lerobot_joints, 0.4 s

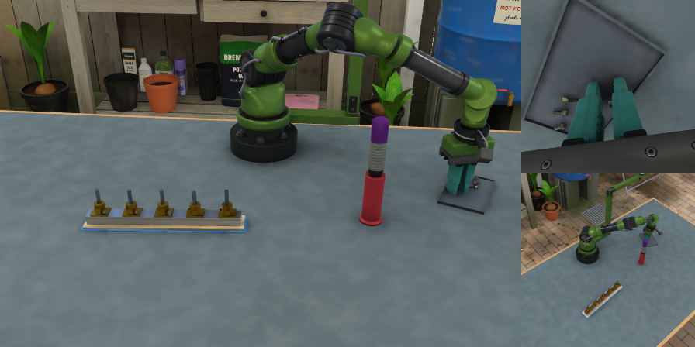R joints -34 58 53 87 -67 73 -122, 176 444 17, -6 -2 -100, 32 -95 0, 15. Camera 1293 145 668, -86 -10 -50, -11 99 -1
{"j1.pos": -33.7, "j2.pos": 57.7, "j3.pos": 53.1, "j4.pos": 87.1, "j5.pos": -66.7, "j6.pos": 73.3, "j7.pos": -121.9, "grip.pos": 16}

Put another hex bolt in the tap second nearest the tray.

{"j1.pos": -33.7, "j2.pos": 57.7, "j3.pos": 53.2, "j4.pos": 87.0, "j5.pos": -66.7, "j6.pos": 73.4, "j7.pos": -121.9, "grip.pos": 0}
